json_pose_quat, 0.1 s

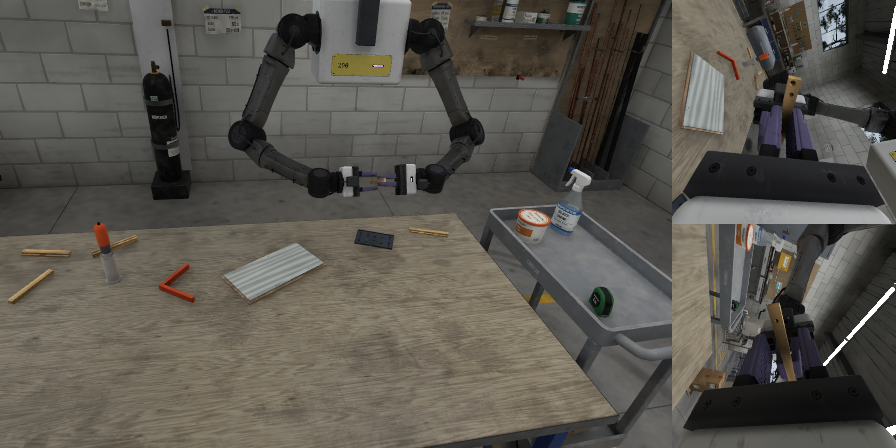R 378 -9 336, -1 100 -1, -50 0 87, 35. L 420 10 360, 0 -100 0, -50 0 86, 10. Base. Camera 1577 -408 969, -82 20 -54, 19 98 6
{"right": {"position": [0.378, -0.009, 0.336], "rotation": [0.180, -0.187, 0.684, 0.682], "gripper": 0.035}, "left": {"position": [0.420, 0.010, 0.360], "rotation": [0.683, 0.682, -0.183, 0.185], "gripper": 0.010}, "base": [0.000, 0.000, 0.000]}

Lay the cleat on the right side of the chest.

{"right": {"gripper": 0.000}, "left": {"gripper": 0.000}}
